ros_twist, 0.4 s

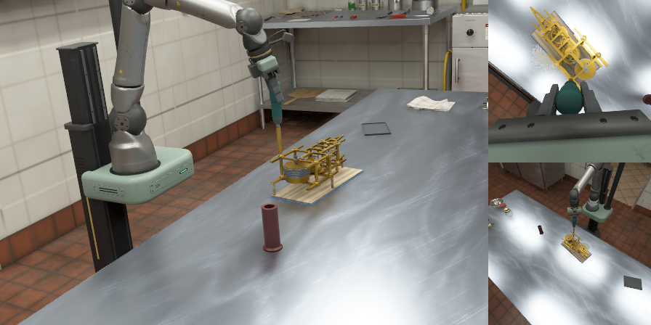R 531 90 1050, 21 20 -96, 70 -71 0, 35. Base. Camera 1365 -1414 1443, -51 80 -32, 85 51 -9

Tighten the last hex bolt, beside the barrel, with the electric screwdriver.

twist: {linear: {x: 0.000, y: 0.000, z: 0.000}, angular: {x: 0.00, y: 0.00, z: 0.00}}
gripper: {position: 0.025}
cmd_vel: {linear: {x: 0.000, y: 0.000}, angular: {z: 0.000}}
